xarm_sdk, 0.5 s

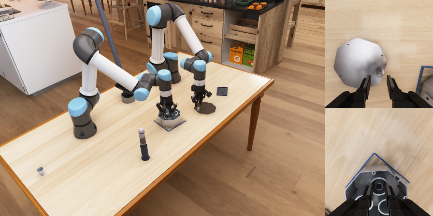R 430 -28 83, 0 -1 -100, -84 -54 0, 26. L 498 205 67, 0 -4 -100, -4 -100 4, 36. Camera 1403 -985 1093, -59 56 -58, 72 69 -8
right.set_servo_cartesian([429.9, -28.3, 83.5, 179.8, -0.5, -57.3])
right.set_gripper_position(254)
left.set_servo_cartesian([498.3, 205.0, 67.5, 177.8, 0.2, -2.4])
left.set_gripper_position(356)

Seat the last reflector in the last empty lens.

right.set_servo_cartesian([428.1, -34.7, 98.3, 179.8, -0.1, -56.8])
right.set_gripper_position(249)
